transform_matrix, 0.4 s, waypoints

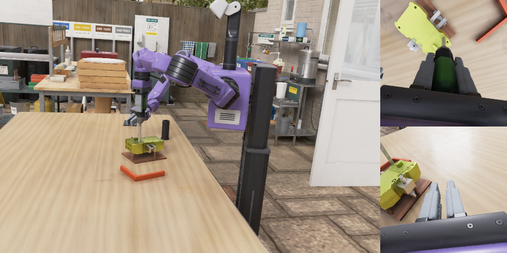R 507 -38 872, 33 90 -29, 94 -34 0, 14. L 413 186 996, 1 1 -100, 26 96 1, 32. Base. Camera 132 1656 1320, 4 -97 -25, -100 -6 7
right matrix: 0.102 0.940 0.326 0.507 0.269 -0.342 0.900 -0.038 0.958 -0.004 -0.287 0.872; gripper: 0.014
left matrix: -0.965 0.263 0.006 0.413 0.263 0.965 0.008 0.186 -0.004 0.009 -1.000 0.996; gripper: 0.032
base: 0.000 0.000 0.000

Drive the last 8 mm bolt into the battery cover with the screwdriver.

right matrix: 0.102 0.940 0.327 0.507 0.269 -0.342 0.900 -0.038 0.958 -0.004 -0.287 0.871
left matrix: -0.965 0.262 0.000 0.413 0.262 0.965 0.005 0.186 0.001 0.005 -1.000 0.991; gripper: 0.026
